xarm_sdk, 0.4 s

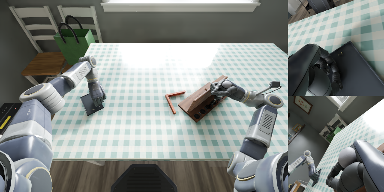R 465 -311 175, -17 99 -2, 99 17 0, 0, tips 16 22 124, 21 27 114, 7 41 75, -10 38 74, -22 37 73. L 500 285 -2, -10 14 -98, 88 48 -2, 0, tips 18 -38 106, 20 -52 108, 6 -43 73, -10 -40 65, -21 -39 59. Base. Head 0 53. Camera 107 1 596, 60 0 -80, 0 -100 0
right.set_servo_cartesian([464.8, -311.1, 175.0, -171.7, -88.7, 91.3])
right.set_gripper_position(0)
right.move_thumb(15.5, 21.5, 124.1)
right.move_index(21.2, 26.8, 113.8)
right.move_middle(6.5, 40.6, 75.0)
right.move_ring(-9.6, 37.8, 74.0)
right.move_little(-21.6, 36.8, 72.8)
left.set_servo_cartesian([499.9, 285.2, -1.9, -178.7, -9.9, 118.4])
left.set_gripper_position(0)
left.move_thumb(17.9, -38.4, 105.8)
left.move_index(19.6, -51.8, 107.7)
left.move_middle(6.1, -43.2, 73.5)
left.move_ring(-9.8, -39.9, 65.5)
left.move_little(-21.3, -39.4, 59.2)
base.move(0.0, 0.0, 0.0)
head.move(0.0, 53.0)

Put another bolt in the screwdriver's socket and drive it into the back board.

right.set_servo_cartesian([463.7, -313.5, 180.0, -175.3, -89.3, 97.2])
right.move_thumb(23.7, 48.1, 117.0)
right.move_index(25.0, 11.7, 100.6)
right.move_middle(6.5, 41.0, 71.1)
right.move_ring(-9.9, 40.1, 66.3)
right.move_little(-21.1, 39.3, 59.6)
left.set_servo_cartesian([500.1, 284.2, 8.3, -178.7, -9.9, 118.3])
left.set_gripper_position(3)
left.move_thumb(17.9, -39.9, 105.1)
left.move_index(20.1, -47.9, 106.1)
left.move_middle(6.1, -43.3, 68.3)
left.move_ring(-9.8, -39.9, 61.0)
left.move_little(-20.5, -40.4, 54.8)
